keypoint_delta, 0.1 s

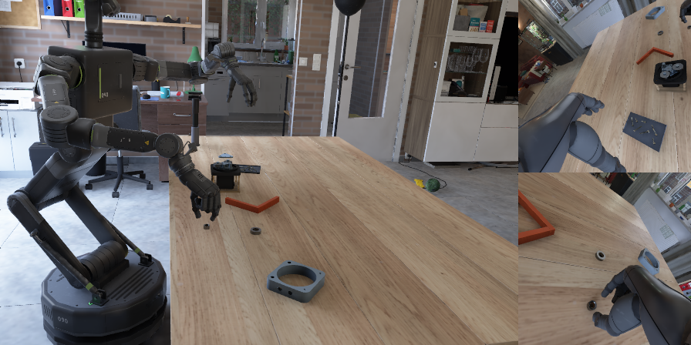R -126 494 1109, 0 100 0, 94 0 -33, 16, tips 15 25 124, 15 69 126, 6 43 75, -10 41 66, -21 39 60. L -70 261 1748, 0 100 -1, -77 0 63, 96, tips 15 12 123, 21 -106 124, 4 -106 125, -13 -107 122, -28 -104 102. Base. Camera 536, 2 31 95, 100 -5 0

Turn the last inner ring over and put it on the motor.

R501503501505501499496501502t500500500i500500500m500501500r500500500l500500500 L500500500
